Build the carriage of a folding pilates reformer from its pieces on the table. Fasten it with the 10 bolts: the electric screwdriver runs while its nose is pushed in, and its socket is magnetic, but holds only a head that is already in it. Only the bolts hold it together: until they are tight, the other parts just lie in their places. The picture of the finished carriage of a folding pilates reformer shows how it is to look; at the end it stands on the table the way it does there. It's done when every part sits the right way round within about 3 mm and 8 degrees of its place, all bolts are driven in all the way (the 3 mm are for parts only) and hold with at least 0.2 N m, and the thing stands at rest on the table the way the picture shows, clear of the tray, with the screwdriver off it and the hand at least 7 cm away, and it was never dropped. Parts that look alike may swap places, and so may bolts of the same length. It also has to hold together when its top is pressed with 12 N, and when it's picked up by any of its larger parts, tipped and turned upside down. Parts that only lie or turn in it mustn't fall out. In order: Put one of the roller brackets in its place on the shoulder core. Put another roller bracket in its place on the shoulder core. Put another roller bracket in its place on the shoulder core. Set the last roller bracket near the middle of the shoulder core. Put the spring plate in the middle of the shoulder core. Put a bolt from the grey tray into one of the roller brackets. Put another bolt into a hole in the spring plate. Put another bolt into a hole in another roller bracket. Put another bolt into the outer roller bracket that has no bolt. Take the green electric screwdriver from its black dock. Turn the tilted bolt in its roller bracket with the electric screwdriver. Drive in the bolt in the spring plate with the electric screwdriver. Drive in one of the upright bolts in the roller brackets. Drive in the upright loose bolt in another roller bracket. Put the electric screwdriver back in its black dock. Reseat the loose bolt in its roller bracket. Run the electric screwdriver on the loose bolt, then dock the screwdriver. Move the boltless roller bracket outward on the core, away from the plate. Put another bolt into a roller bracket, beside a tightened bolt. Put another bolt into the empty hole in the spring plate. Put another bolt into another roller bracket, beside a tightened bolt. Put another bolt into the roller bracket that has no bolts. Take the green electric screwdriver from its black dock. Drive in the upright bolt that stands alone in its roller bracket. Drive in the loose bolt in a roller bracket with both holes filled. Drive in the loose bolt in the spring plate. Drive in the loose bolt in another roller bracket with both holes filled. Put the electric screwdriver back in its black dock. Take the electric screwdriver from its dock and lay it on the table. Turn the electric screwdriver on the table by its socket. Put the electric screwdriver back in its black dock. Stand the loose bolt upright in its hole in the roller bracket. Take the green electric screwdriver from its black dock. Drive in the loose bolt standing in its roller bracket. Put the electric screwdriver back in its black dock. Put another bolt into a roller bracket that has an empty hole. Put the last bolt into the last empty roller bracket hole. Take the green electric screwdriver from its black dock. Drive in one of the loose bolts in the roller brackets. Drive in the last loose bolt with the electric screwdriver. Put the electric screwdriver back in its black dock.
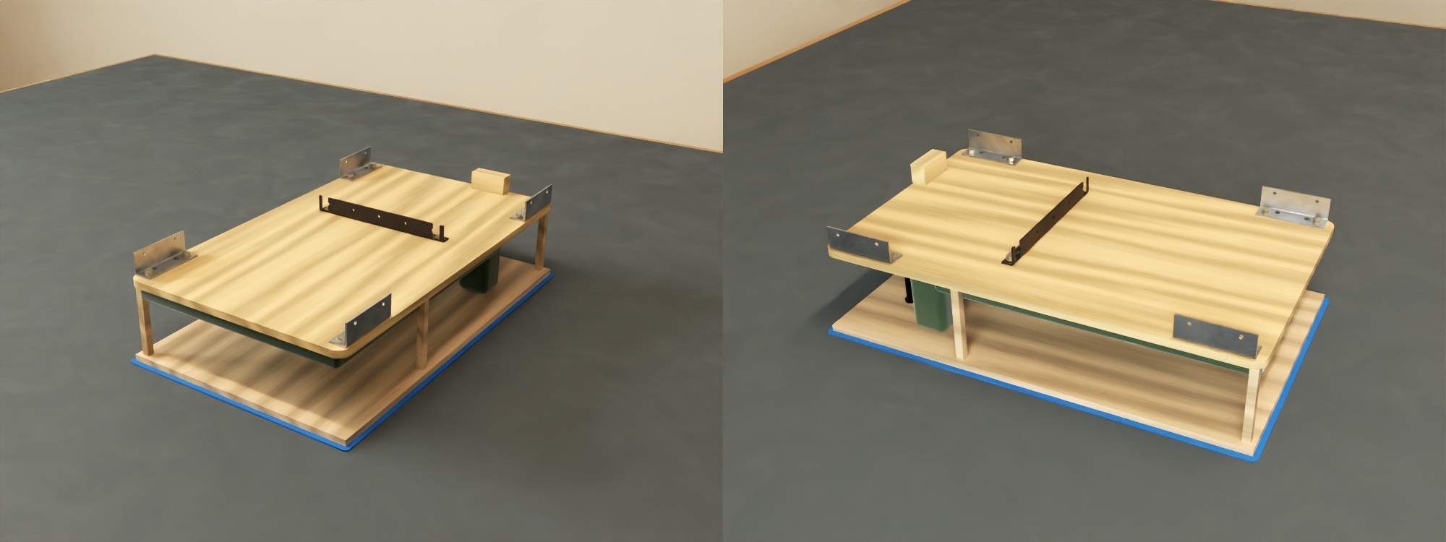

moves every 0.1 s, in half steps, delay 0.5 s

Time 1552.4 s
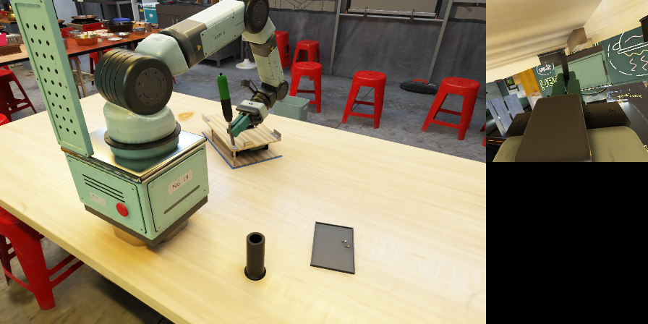C531 R490613479436541435567488427011e502525475

R511502506504500507500
R505506503
R501508502500500503500
R500508500
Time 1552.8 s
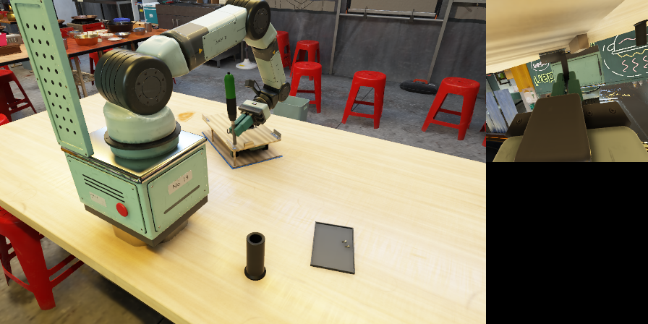C531 R493613480436537433571495430011e504529475

R500508500
R500506500
hold
R500500500
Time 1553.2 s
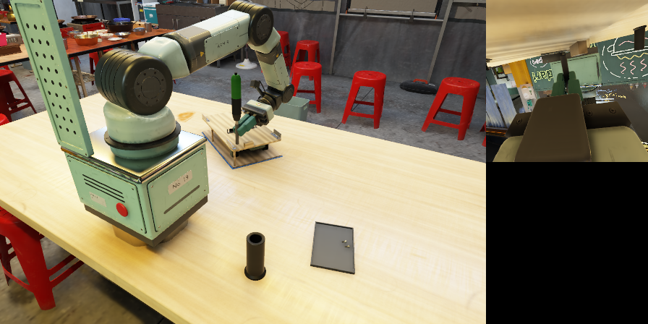C531 R495614481435536433571500430011e505532475

hold
hold
hold
hold
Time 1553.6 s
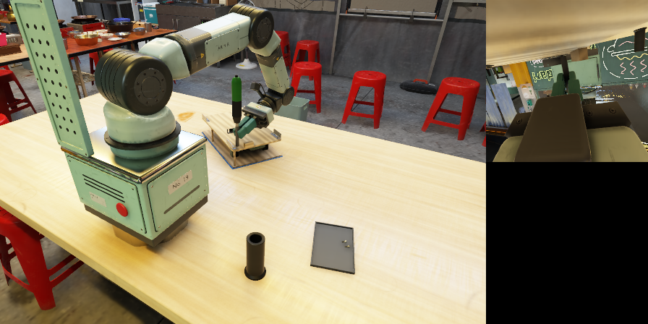C531 R495615481434535433571500430011e505533475

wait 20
R500500500
R500502500
R500504500
hold
hold
R500502500
hold
hold
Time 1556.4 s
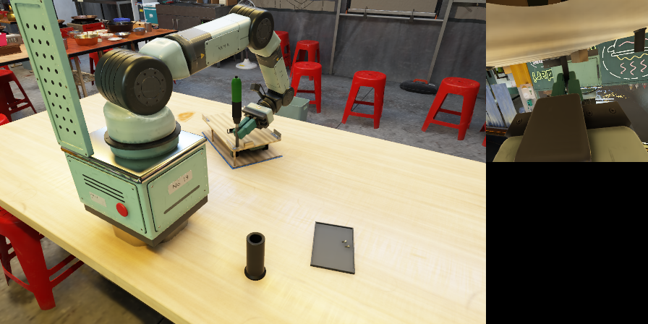C531 R495616481434535433571500430011e505534475

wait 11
R500504500
hold
R500506500
hold
hold
hold
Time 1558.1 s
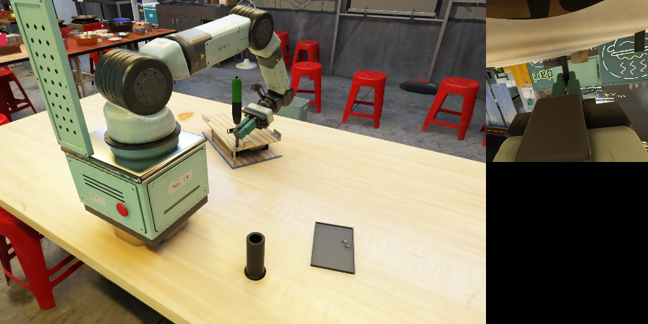C531 R495616481434535433571500430011e505534475

hold
hold
hold
hold
hold
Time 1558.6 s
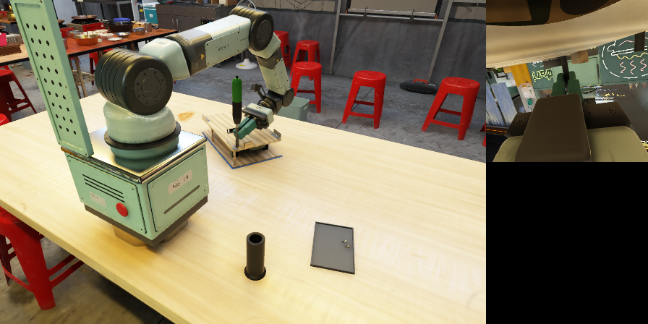C531 R495616481434534433571500430011e505534475

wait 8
R499508498
hold
hold
R499510498
hold
hold
R497512500
hold
hold
hold
hold
hold
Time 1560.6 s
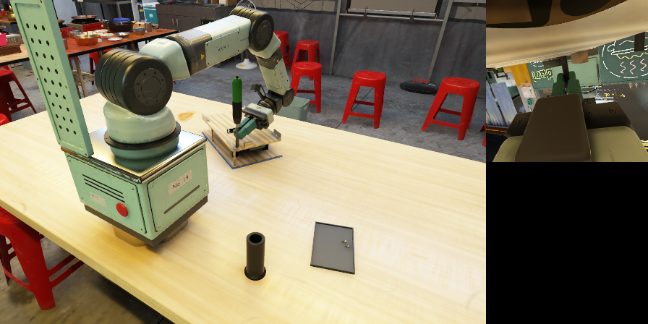C531 R495616481434534433571500430011e505535475

hold
hold
hold
hold
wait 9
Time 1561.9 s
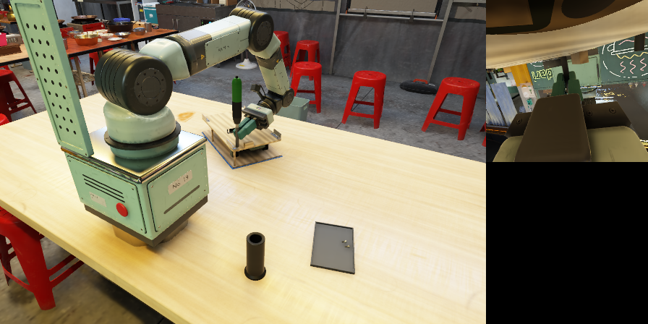C531 R495616481434534433571500430011e505535475

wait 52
R500512500
hold
hold
R500512500
hold
R500514500
hold
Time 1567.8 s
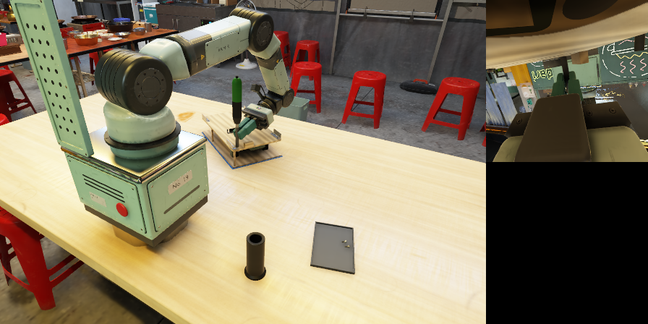C531 R495616481434534433571500430011e505535475

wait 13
R499512498
hold
R499512498
hold
R499514498
hold
hold
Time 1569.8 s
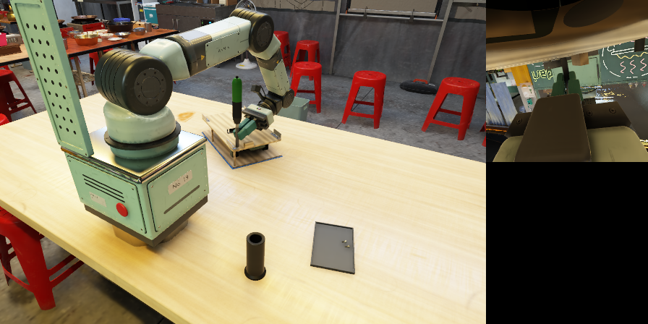C531 R495617481434534433571500430011e505535475

hold
hold
hold
hold
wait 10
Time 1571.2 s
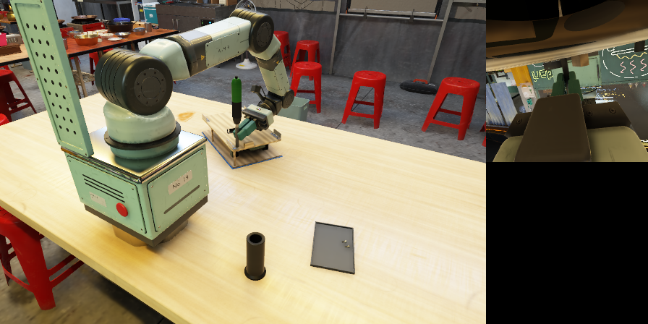C531 R495617481434534433571500430011e505536475

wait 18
R499510498
R499506498
R499502498
R499500498
R500496500
R498494501
R500492503
R500492500
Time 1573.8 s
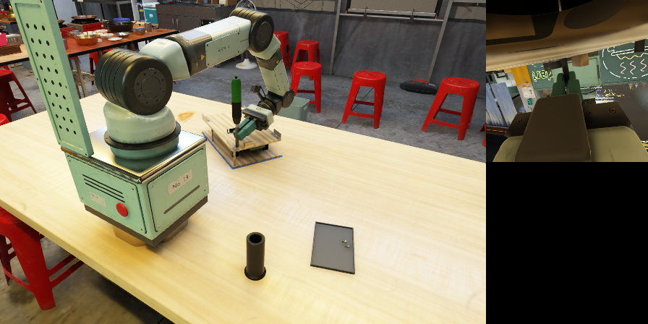C531 R495617481434535433571500430011e505535475

R502492499
R502492499
hold
hold
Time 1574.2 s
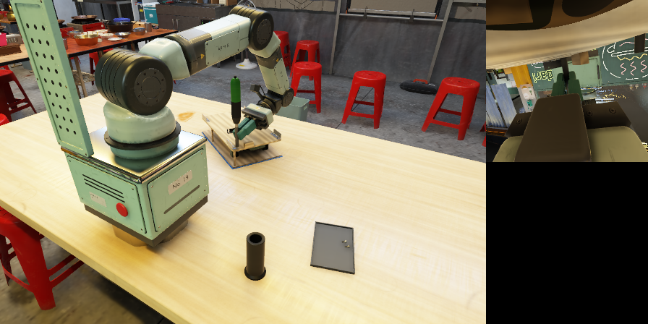C531 R494616481434536433571500430011e505534475

hold
hold
hold
hold
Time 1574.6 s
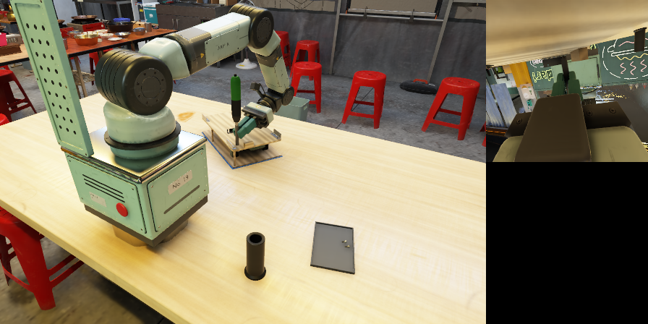C531 R495615481434535433571500430011e505533475

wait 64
R500494500
R500490500
R501484502
R501478502
R508474501500502500500
R514472498501504502500
R529474496504510499500
R539480496509514498500
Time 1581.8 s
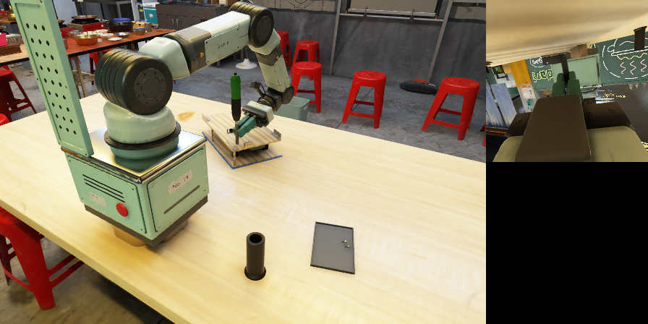C531 R495613481434535433571500430011e505531475

R553486494510520496500
R560492493512522495500
R569496490513526494500
R567496489516526494500
